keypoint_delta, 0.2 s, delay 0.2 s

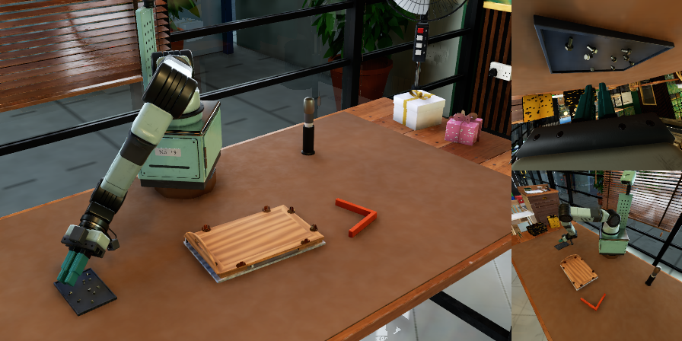R -454 826 1108, -33 54 -77, 92 0 -39, 12. Camera 875, -1 45 89, 100 2 0

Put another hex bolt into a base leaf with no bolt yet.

R502511502
